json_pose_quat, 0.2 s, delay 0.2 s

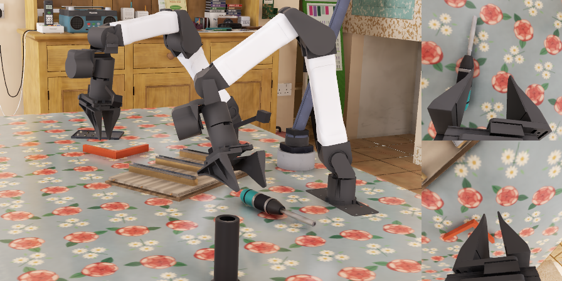R 482 -152 86, 8 -9 -99, 98 18 6, 23. L 307 330 73, -8 53 -84, 98 18 2, 66. Camera 938 1542 473, -40 -89 -22, -92 40 2
{"right": {"position": [0.482, -0.152, 0.086], "rotation": [0.059, 0.640, 0.766, -0.011], "gripper": 0.023}, "left": {"position": [0.307, 0.330, 0.073], "rotation": [0.211, -0.614, -0.737, -0.186], "gripper": 0.066}}

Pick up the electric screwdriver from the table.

{"right": {"position": [0.492, -0.236, 0.089], "rotation": [0.076, 0.685, 0.724, -0.029]}, "left": {"position": [0.293, 0.307, 0.068], "rotation": [0.212, -0.616, -0.736, -0.185]}}
